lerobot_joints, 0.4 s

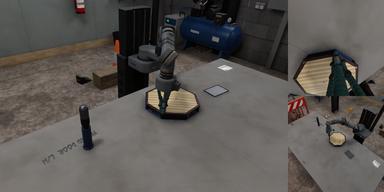R joints 0 44 48 60 -25 85 -59, 553 -330 56, 0 0 -100, -17 -99 1, 6. Torso joints 606. Base. Camera 1183 -1043 715, -63 58 -52, 66 75 4
{"j1.pos": 0.4, "j2.pos": 44.0, "j3.pos": 47.8, "j4.pos": 60.0, "j5.pos": -24.9, "j6.pos": 85.4, "j7.pos": -59.2, "grip.pos": 5, "t1.pos": 605.7, "forward.pos": 0.0, "left.pos": 0.0, "turn_left.pos": 0.0}

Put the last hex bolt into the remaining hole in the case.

{"j1.pos": 0.4, "j2.pos": 44.0, "j3.pos": 47.8, "j4.pos": 60.0, "j5.pos": -24.9, "j6.pos": 85.4, "j7.pos": -59.2, "grip.pos": 7, "t1.pos": 605.7, "forward.pos": 0.0, "left.pos": 0.0, "turn_left.pos": 0.0}
